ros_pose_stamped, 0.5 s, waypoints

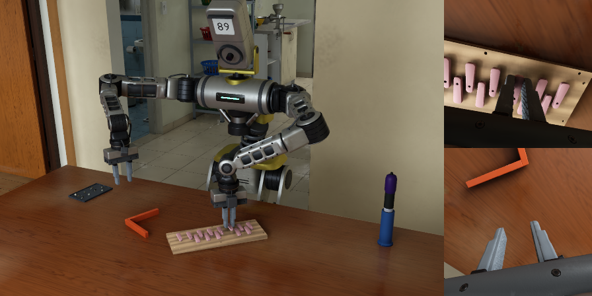R 429 -270 132, 0 0 -100, 87 -49 0, 36. L 403 135 35, 0 -1 -100, -69 73 0, 12. Base. Camera 1757 828 829, -84 -44 -33, -46 89 -2
right_pose: {position: {x: 0.4294, y: -0.2704, z: 0.1318}, orientation: {x: -0.862, y: -0.507, z: 0.001, w: 0.002}}
right_gripper: {position: 0.0361}
left_pose: {position: {x: 0.4034, y: 0.1352, z: 0.0351}, orientation: {x: 0.370, y: -0.929, z: 0.003, w: 0.002}}
left_gripper: {position: 0.0119}
base: {forward: 0.0000, left: 0.0000, turn_left: 0.000}

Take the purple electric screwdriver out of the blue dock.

right_pose: {position: {x: 0.4295, y: -0.2704, z: 0.1317}, orientation: {x: -0.862, y: -0.508, z: 0.001, w: 0.002}}
left_pose: {position: {x: 0.4028, y: 0.1357, z: 0.0265}, orientation: {x: 0.370, y: -0.929, z: 0.003, w: 0.002}}
left_gripper: {position: 0.0098}
base: {forward: -0.0001, left: 0.0000, turn_left: 0.000}
